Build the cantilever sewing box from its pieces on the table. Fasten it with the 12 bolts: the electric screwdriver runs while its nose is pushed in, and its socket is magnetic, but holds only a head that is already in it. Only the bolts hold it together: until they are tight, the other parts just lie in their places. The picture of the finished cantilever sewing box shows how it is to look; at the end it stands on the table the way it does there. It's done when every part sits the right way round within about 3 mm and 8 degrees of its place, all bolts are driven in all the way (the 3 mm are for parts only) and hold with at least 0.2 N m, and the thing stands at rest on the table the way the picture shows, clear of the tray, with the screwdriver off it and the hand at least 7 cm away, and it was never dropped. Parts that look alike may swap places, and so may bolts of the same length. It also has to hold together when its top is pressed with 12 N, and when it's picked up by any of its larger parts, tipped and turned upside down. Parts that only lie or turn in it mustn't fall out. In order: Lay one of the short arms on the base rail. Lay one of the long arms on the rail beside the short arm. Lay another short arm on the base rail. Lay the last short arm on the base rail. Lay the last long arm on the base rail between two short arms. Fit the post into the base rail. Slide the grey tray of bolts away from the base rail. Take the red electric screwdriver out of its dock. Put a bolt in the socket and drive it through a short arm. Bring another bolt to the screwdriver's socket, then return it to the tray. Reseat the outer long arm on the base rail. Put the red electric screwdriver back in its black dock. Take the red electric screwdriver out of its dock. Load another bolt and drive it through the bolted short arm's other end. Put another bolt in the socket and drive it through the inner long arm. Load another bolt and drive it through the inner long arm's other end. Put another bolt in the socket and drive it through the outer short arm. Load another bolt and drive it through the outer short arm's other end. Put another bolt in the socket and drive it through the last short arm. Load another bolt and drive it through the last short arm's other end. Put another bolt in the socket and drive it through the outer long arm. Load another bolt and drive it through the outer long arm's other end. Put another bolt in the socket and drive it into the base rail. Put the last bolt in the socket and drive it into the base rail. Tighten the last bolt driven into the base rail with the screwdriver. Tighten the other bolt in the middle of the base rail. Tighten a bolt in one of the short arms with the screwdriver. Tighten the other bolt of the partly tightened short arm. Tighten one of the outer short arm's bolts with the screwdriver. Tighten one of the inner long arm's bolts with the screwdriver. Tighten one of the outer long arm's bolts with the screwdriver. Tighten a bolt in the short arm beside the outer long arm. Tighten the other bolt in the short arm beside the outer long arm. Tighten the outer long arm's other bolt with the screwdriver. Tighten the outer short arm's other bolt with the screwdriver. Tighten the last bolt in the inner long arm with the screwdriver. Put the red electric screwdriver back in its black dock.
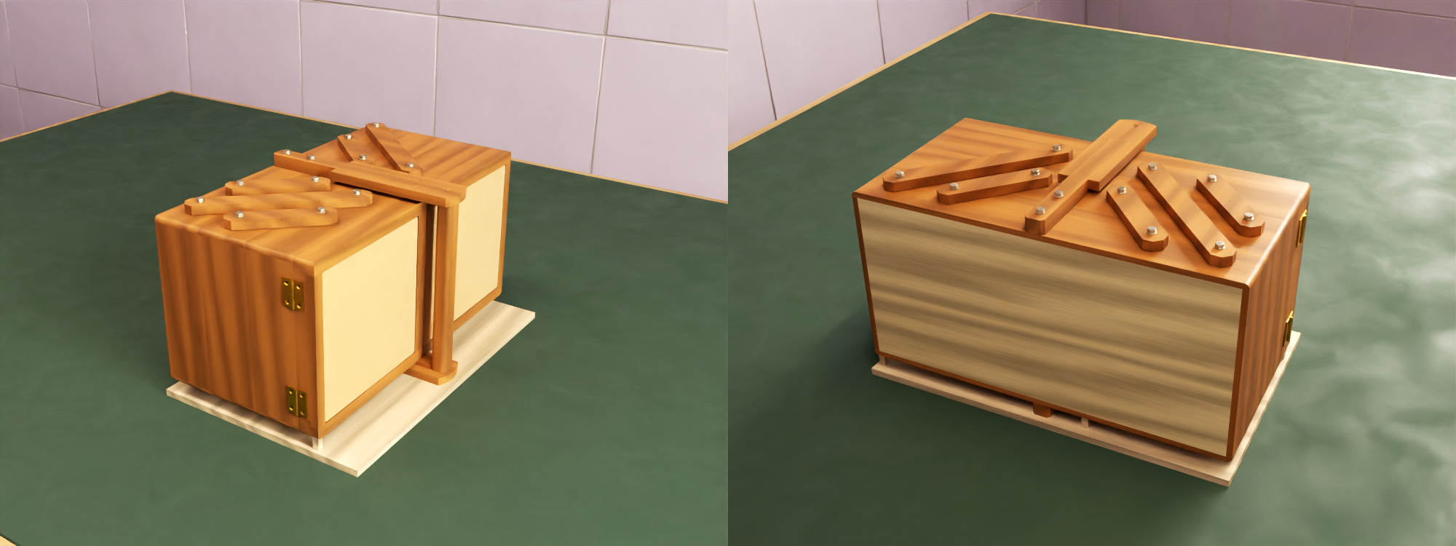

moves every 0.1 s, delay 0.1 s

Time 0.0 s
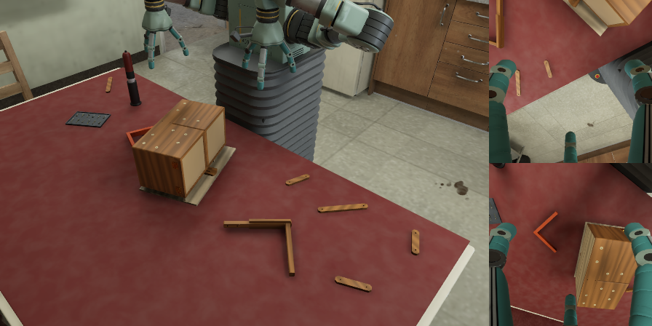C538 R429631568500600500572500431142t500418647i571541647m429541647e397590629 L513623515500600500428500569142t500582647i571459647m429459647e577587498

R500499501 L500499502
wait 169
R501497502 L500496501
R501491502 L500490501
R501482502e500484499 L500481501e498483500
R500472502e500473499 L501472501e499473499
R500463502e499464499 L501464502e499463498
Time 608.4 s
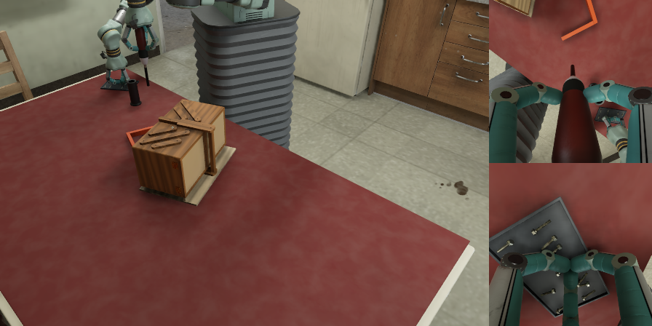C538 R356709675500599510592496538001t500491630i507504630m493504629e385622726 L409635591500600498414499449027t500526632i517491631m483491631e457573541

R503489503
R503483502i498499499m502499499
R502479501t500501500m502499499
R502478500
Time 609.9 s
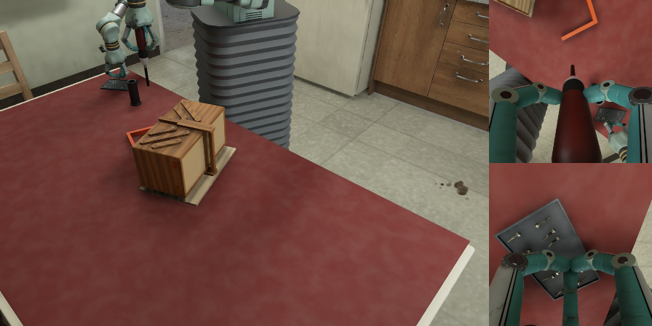C538 R356702675501599511592495538001t500491631i507504631m493504630e384617729 L409635591500600498414499449027t500526632i517491631m483491631e458573541

hold
Ri497498499m503498499
hold
Ri497498498
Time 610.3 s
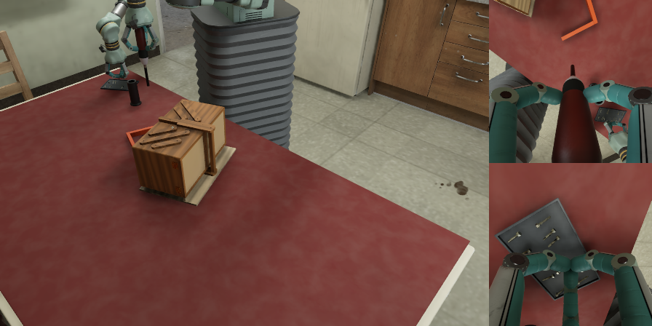C538 R356702675501599511592495538000t500492631i507504632m493504631e384617728 L409635591500600498414499449027t500526632i517491631m483491631e458573541

Rt500502499
Rt500503499m503498498
hold
hold
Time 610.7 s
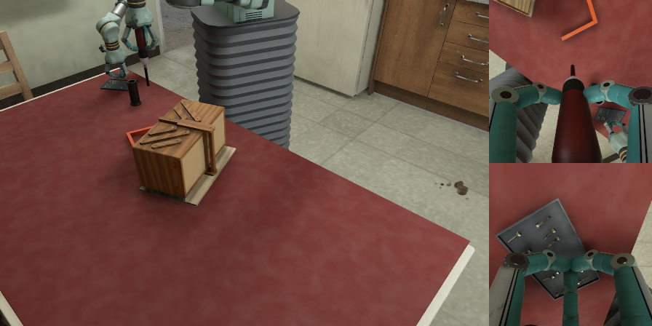C538 R356702675501599511592495538000t500492632i507504632m493504631e384617728 L409635591500600498414499449027t500526632i517491631m483491631e458573540

Ri496498498
hold
R501495500 L501494501
R502488500i496497497 L501486501
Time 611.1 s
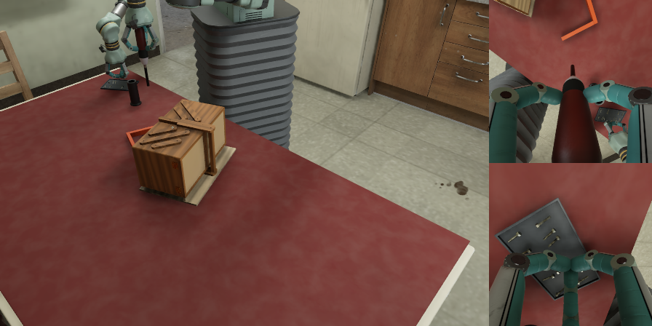C538 R356702675501599511592495538000t500492632i507504632m493504632e384617728 L409635591500600498414499449027t500526632i517491631m483491631e458573540

R504481496498498498500t500503498m504497497 L501480501
R510476488496495495500 L502479501
R516476477493491491500 L502484501m517509487
R522477467490487488500 L502493500
